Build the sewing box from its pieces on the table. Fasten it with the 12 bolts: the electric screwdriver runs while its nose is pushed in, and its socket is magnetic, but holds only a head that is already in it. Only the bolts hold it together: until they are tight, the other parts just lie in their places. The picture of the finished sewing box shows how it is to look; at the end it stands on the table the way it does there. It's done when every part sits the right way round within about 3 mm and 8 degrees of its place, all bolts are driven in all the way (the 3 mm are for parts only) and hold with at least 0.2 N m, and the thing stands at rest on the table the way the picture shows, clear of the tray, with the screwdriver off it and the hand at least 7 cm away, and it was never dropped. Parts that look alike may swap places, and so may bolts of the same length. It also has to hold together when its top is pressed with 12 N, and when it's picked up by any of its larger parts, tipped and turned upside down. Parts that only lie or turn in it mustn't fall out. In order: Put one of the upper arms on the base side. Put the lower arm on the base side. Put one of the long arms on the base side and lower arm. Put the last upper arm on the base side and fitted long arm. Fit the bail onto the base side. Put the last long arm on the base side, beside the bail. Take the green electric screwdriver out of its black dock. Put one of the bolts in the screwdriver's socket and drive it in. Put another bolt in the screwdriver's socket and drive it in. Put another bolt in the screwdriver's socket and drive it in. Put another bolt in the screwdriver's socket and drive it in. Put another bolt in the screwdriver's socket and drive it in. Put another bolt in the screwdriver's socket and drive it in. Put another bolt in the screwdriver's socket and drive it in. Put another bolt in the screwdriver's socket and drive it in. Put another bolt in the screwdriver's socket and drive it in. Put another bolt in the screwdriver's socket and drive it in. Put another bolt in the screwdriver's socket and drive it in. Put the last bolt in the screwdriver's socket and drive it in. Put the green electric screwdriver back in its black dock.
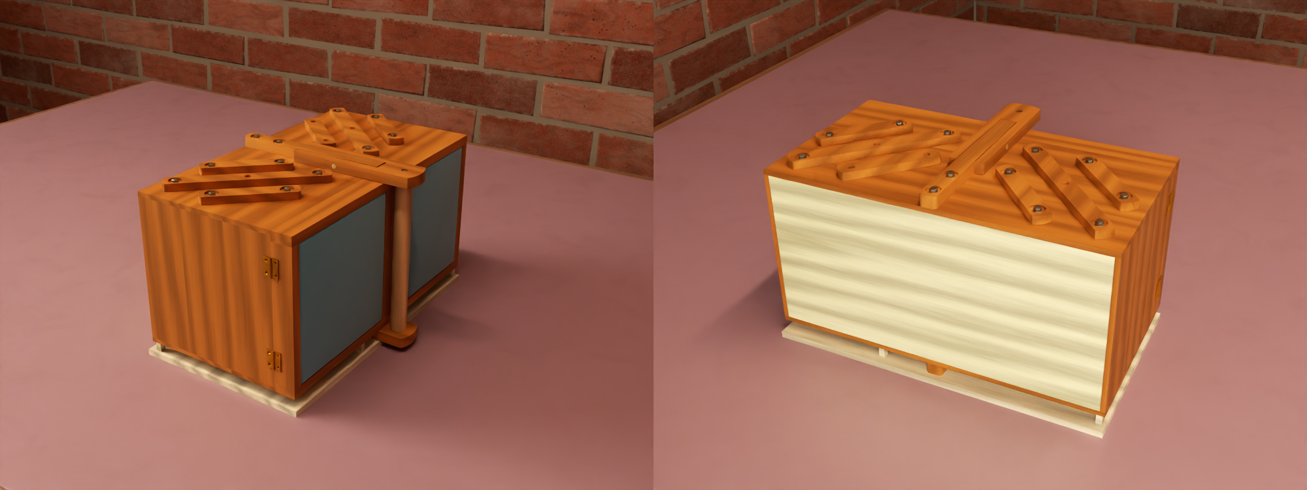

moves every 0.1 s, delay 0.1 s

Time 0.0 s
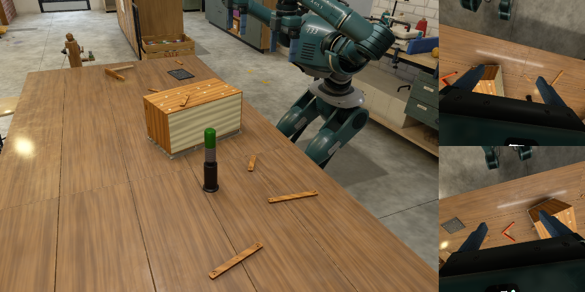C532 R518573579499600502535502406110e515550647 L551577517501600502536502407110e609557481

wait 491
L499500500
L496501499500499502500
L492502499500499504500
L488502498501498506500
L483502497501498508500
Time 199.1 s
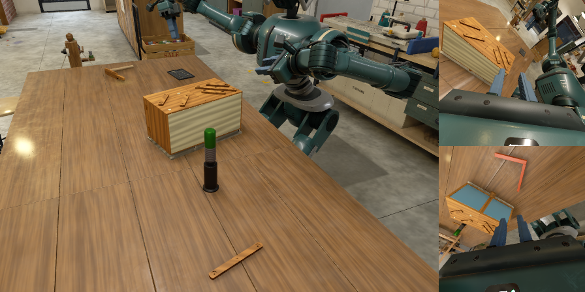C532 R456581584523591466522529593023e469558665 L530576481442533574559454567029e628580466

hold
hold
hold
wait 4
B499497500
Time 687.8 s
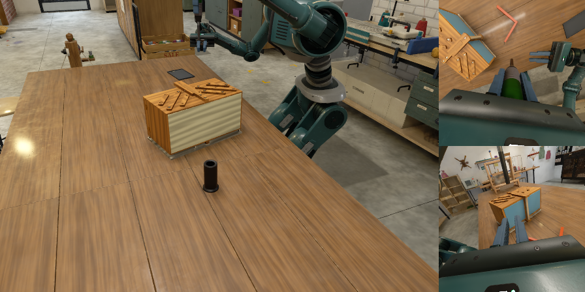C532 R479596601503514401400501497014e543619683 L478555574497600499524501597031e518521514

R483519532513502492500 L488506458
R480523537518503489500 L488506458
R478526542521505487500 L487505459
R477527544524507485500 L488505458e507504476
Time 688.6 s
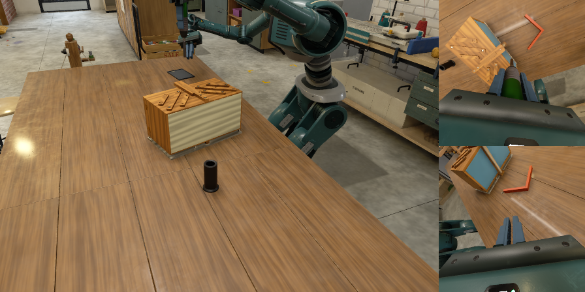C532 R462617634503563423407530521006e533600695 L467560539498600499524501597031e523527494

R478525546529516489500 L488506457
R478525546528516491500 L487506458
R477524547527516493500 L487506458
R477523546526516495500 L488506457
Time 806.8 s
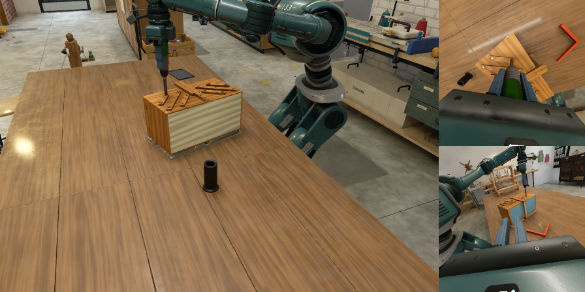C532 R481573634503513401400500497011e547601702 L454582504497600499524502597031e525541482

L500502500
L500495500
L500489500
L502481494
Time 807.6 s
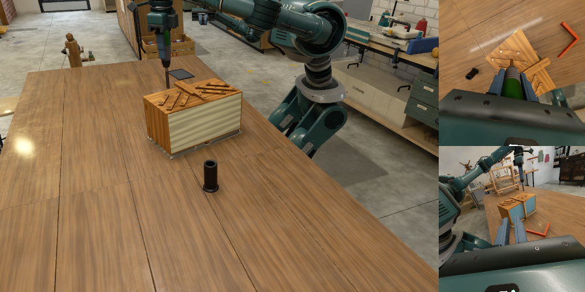C532 R480573633503513401400500497011e547601702 L460571493497600499524502597031e531537477

L525491456
L525495455
L524500454
L524506455
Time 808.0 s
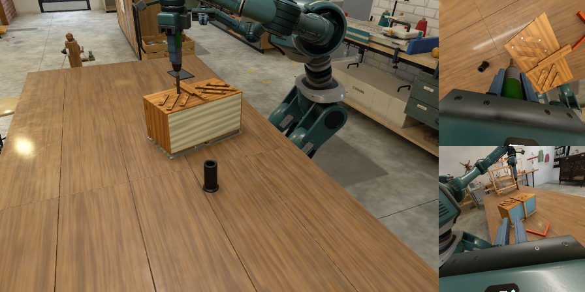C532 R480573633503513401400500497011e547601702 L471569473497600499524502597031e542539466

L525511457
L524516459
L522520459e525510485
L521524460
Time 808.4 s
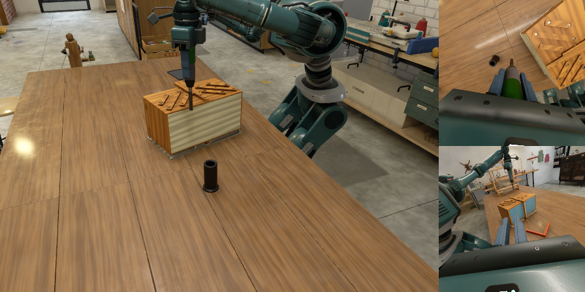C532 R480573633503513401400500497011e547601702 L480574457498600499524502597031e551543460

L521526462
L521527464
L519525467
L514525474
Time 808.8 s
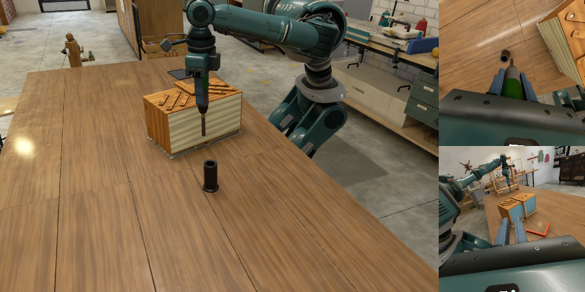C532 R480573633503513401400500497011e547601702 L491587439498600499524502597031e563549454

L509526483
L505523491
L502516497
L501508500
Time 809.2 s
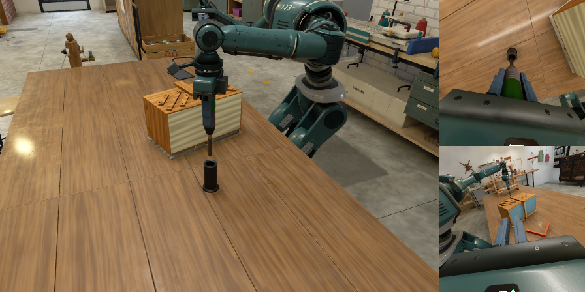C532 R480573633503513401400500497011e547601702 L493597434498600499524502597031e566552453

hold
L500500500
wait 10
L500500501
L499503501
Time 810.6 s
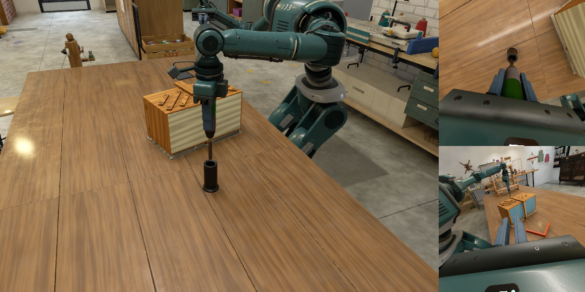C532 R480573633503513401400500497011e547601702 L493598434498600499524502597031e566553453

L499509501
L499517501
L500523501
L501528501
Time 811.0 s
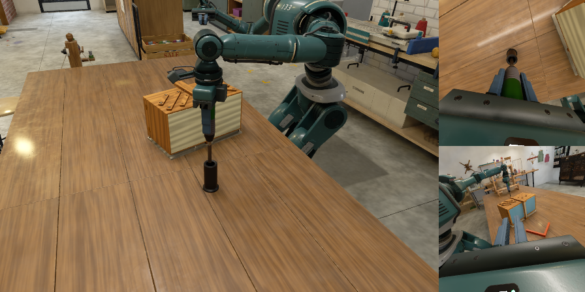C532 R480573633503513401400500497011e547601702 L493603434498600499524502597031e566554453

L501529501
L501528500
L500525500
L500517500
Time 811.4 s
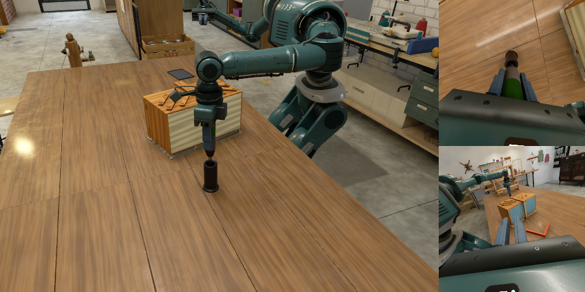C532 R480573633503513401400500497011e547601702 L493616435498600499524502597031e566557452

L500509500
L500503500
hold
L500499500
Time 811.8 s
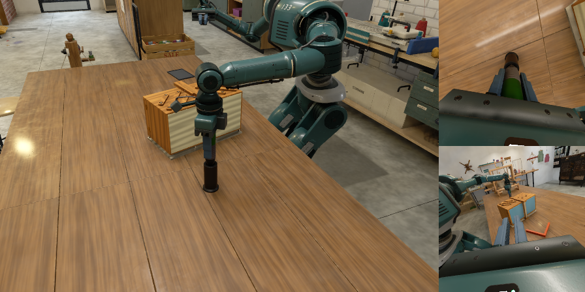C532 R480573633503513401400500497011e547601702 L493621434498600499524502597031e566559452

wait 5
L500501500
L500503500
L500504500
L500504500
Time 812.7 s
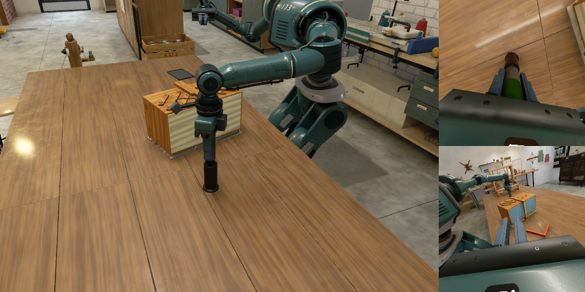C532 R480573633503513401400500497011e547601702 L493622434498600499524502597031e566559452

L500504500
L500503500
L500499500
hold
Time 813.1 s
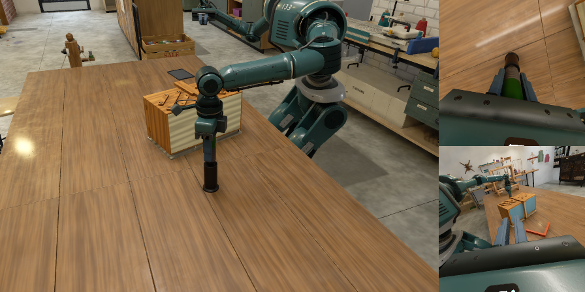C532 R481573633503513401400500497011e547601702 L493623434498600499524502597031e566559453

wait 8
L500500500500500500519
hold
hold
hold
hold
hold
hold
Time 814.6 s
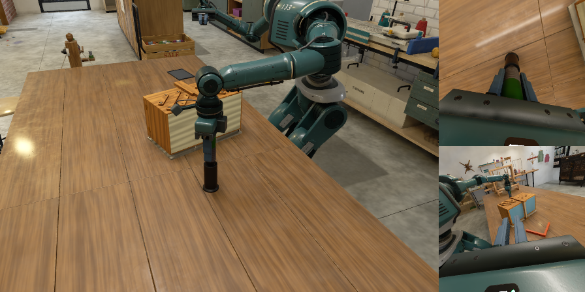C532 R480573633503513401400500497011e547601702 L493623434498600499524502597038e566559453

hold
hold
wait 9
L500497501
L500492501
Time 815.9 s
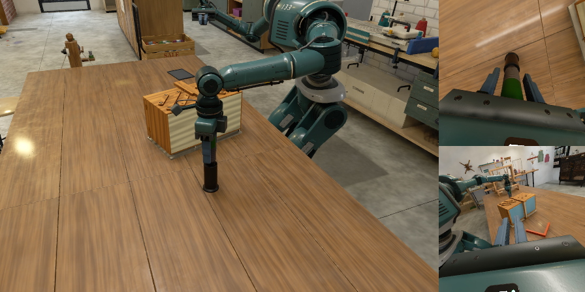C532 R480573633503513401400500497011e547601702 L493623434498600499524502597050e566559453

L499482500
L499472500
L499463500
L498457500
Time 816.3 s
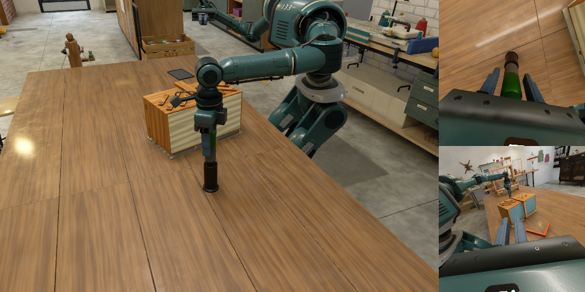C532 R480573633503513401400500497011e547601702 L493616434498600499524502597050e566558452

L499457500
L500461499
L501470499
L501481499
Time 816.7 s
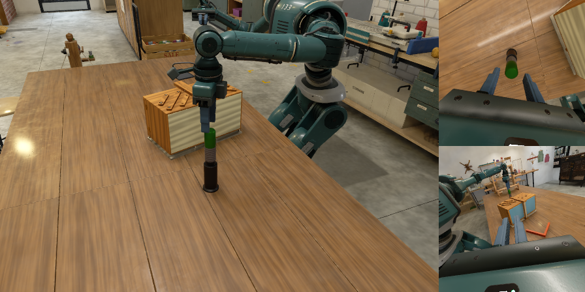C532 R480573633503513401400500497011e547601702 L493597434498600499524502597050e565554453

L500491500
hold
hold
hold
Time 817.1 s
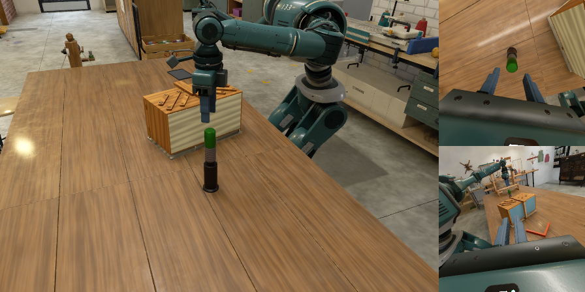C532 R480573633503513401400500497011e547601702 L493592434498600499524502597050e565552453

hold
hold
hold
hold
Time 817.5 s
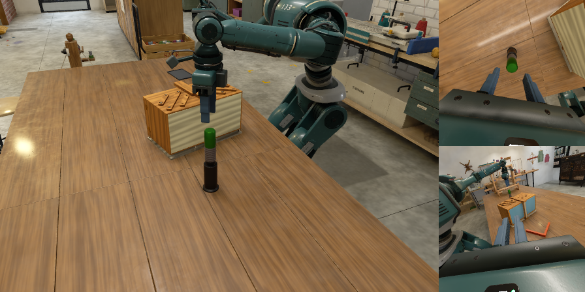C532 R480573633503513401400500497011e547601702 L493592434498600499524502597050e565552453

hold
hold
hold
hold
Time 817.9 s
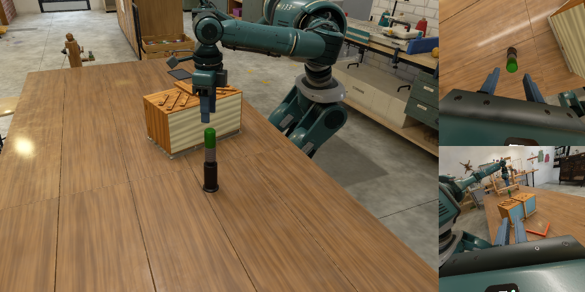C532 R480573633503513401400500497011e547601702 L493592434498600499524502597050e565553453

done
